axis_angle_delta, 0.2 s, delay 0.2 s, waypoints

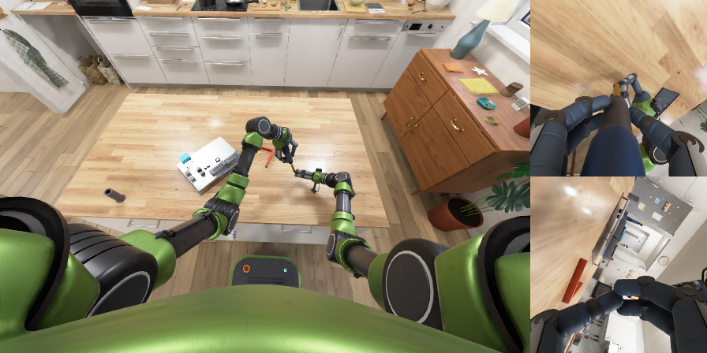R 583 -134 88, 21 98 -1, -51 12 85, 0, tips 0 -5 127, 12 4 129, -12 4 129. L 598 -90 205, -13 -36 -92, 57 -79 23, 19, tips 0 17 145, 12 -17 146, -12 -19 146. Base. Camera 102 1 876, 50 2 -87, 4 -100 0

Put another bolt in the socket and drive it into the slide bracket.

right position: 0.0 0.0 0.0; thumb: 0.0 0.2 -0.1; index: 0.0 -0.1 -0.1; middle: 0.0 -0.1 -0.1
left position: -1.0 0.4 1.5; rotation: -0.16 -0.47 -0.87 7.1; gripper: 0.4; thumb: 0.0 -2.8 -1.4; index: 0.0 2.1 -0.9; middle: 0.0 2.7 -1.2
base: 0.0 0.1 0.0
